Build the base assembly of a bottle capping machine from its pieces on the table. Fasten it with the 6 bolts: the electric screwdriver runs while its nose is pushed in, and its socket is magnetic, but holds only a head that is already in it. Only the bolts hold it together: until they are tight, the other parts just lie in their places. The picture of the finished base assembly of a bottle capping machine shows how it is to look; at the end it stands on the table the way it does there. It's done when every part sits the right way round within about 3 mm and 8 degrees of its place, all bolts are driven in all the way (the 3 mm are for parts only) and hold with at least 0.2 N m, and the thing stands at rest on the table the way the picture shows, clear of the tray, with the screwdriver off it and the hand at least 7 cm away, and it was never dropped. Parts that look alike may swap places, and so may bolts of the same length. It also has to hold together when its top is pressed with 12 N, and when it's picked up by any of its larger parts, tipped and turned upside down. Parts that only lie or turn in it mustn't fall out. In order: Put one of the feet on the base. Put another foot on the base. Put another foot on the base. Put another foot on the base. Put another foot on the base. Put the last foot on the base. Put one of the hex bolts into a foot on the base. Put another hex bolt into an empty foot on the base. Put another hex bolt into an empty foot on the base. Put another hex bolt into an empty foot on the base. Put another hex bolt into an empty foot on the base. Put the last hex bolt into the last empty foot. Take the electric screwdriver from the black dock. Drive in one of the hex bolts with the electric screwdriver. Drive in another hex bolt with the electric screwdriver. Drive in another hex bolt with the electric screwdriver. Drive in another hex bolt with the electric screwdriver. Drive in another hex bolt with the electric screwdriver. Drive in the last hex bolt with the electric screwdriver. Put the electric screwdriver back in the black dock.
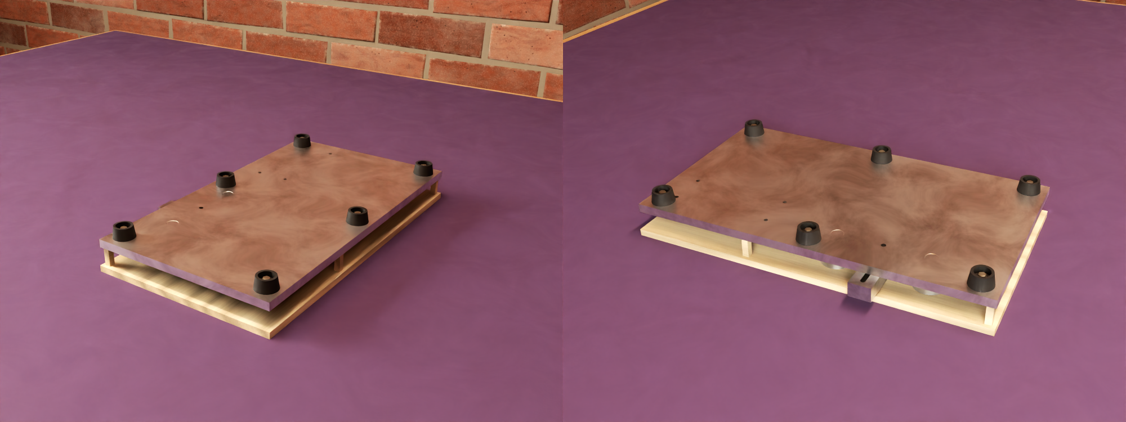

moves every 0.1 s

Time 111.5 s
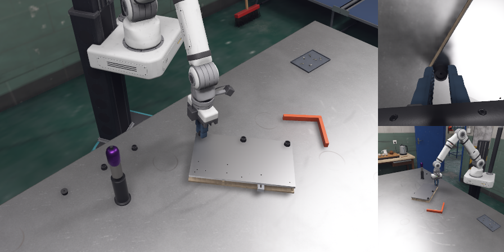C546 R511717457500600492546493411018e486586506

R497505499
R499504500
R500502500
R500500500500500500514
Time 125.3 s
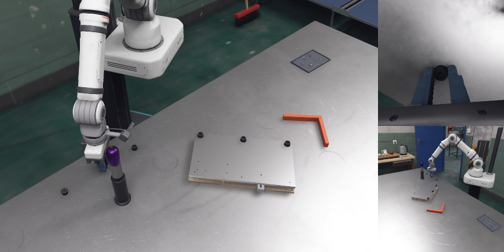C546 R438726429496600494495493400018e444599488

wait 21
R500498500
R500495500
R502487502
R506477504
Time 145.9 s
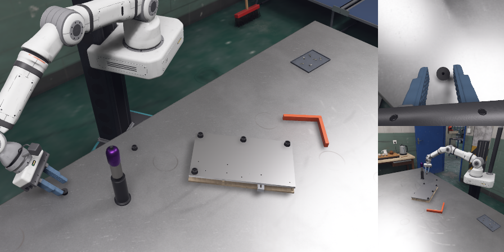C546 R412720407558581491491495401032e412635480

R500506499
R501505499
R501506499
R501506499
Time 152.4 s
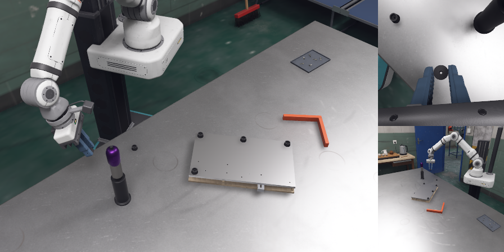C546 R434699426528596495505494400019e436593495

R545488524498493518500
R546491521498493519500
R548493518498493519500
R549494514497493519500
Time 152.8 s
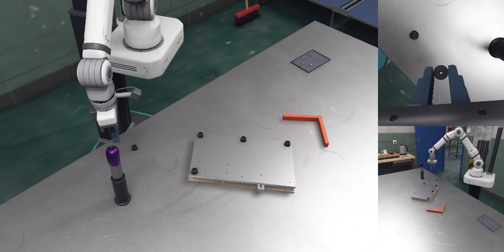C546 R452696435503600494516494402019e452582504

R549496511496493518500
R549498508496493518500
R550501504495493518500
R551502501495493518500
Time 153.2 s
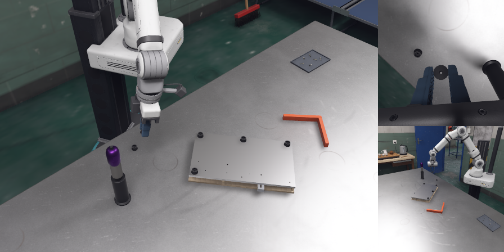C546 R469695438481598489526494404019e468580508

R551505497494493518500
R550508493494493518500
R550512490494493517500
R550514489493493516500
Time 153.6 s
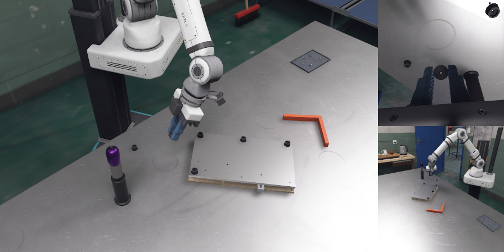C546 R492699436457587477538494408019e485586506

R547517486493494515500
R545520484493494514500
R538524485494495512500
R530527487495496510500
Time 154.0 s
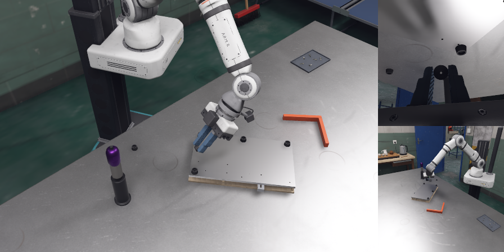C546 R509707430443575466546495412019e502601501

R519525491497497506500
R512521494498498503500
R506513497
R502508499499499501500
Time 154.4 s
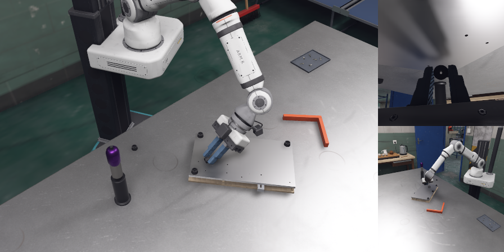C546 R515716428440570462549495413019e509610497

R500504499
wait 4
R500500500
hold
hold
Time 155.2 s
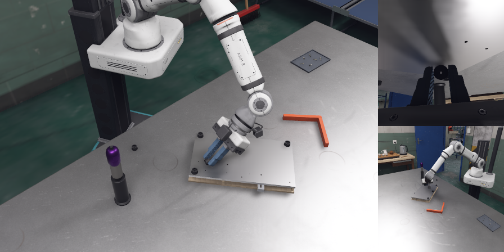C546 R515717427440569461550495413019e509611497

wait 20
R500500500
R500501500
R500502500
R500503500
hold
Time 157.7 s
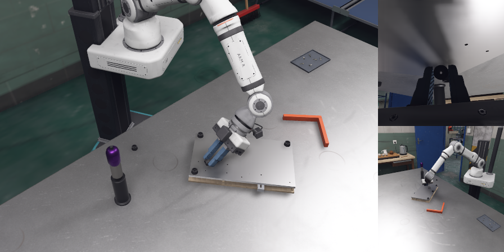C546 R515718427439569461550495413019e509612497

R500501500500500500514
R500500500500500500513
hold
hold
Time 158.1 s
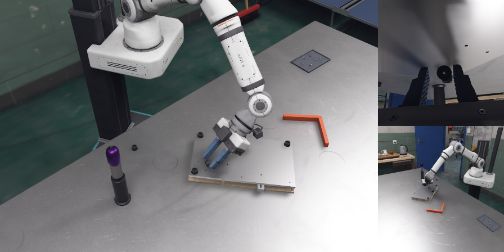C546 R515718427439569461550495413032e509612497

hold
hold
hold
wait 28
R500499500501500498500
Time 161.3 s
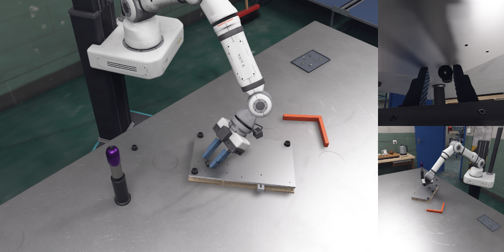C546 R515718427439569461550495413032e509612497

R500498500502501496500
R499496499504501492500
R500496500506501488500
R499496500508501485500
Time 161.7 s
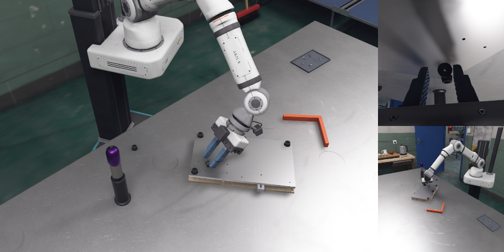C546 R515717427445575464549494413032e506609497

R499497500509501483500
R499498499509501483500
R500498499509502482500
R500499499509502482500
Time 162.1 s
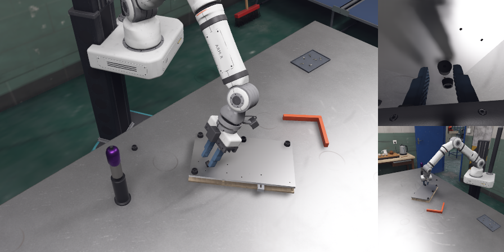C546 R515715427465591476545494411032e498603496

R499499499509501482500
R499499499508501482500
R500499499508502482500
R500499499508502482500
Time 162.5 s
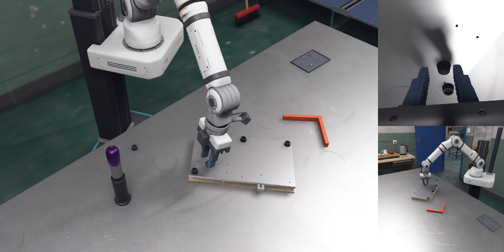C546 R515714427489599487542493410032e490601493

R500500499509501482500
R500500499508501482500
R500500499508501482500
R500500500508501482500
